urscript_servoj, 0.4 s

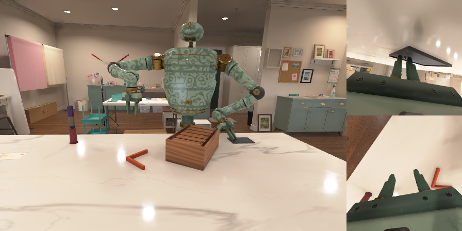R joints 65 70 -78 118 103 -97 -82, 379 -331 187, 0 0 -100, 34 94 0, 48. L joints 44 45 -124 115 32 -130 14, 258 314 18, 63 46 -62, -58 81 1, 12. Torso joints 390. Base. Camera 1384 17 417, -97 -10 -23, -10 99 2
servoj([1.1374, 1.2173, -1.3586, 2.0610, 1.8011, -1.6934, -1.4322]) # right
rq_move(144) # right
servoj([0.7673, 0.7865, -2.1692, 2.0135, 0.5548, -2.2726, 0.2423]) # left
rq_move(227) # left
set_torso([0.390])
set_base([0.000, 0.000, 0.0000])

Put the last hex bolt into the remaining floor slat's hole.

servoj([0.7654, 0.7834, -2.1700, 2.0061, 0.5498, -2.2695, 0.2436]) # left
rq_move(255) # left
